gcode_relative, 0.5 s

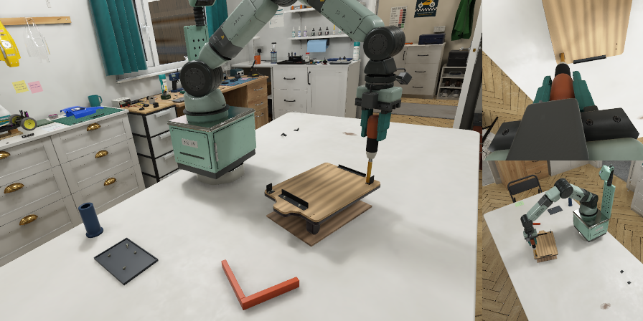R 546 23 236, -1 0 -100, -95 30 1, 34. Camera 717 -763 517, -57 71 -41, 80 59 -8

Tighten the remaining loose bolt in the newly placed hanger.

G91 G1 X0.2 Y0.0 Z4.6 A0.0 B0.0 C0.0 S24.4
